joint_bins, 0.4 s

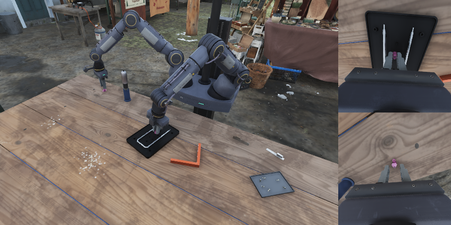R joints 49 32 -8 81 -9 51 -31, 335 -615 805, 0 1 -100, -34 -94 -1, 30. L joints -32 63 -12 73 1 51 12, 522 -62 796, -4 -14 -99, 23 96 -14, 12. Torso joints 455. Base. Camera 1104 316 1474, -69 -36 -63, -48 88 2

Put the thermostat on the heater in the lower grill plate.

127 131 127 129 127 124 130 68 128 128 128 128 128 128 128 1 128 128 128 128
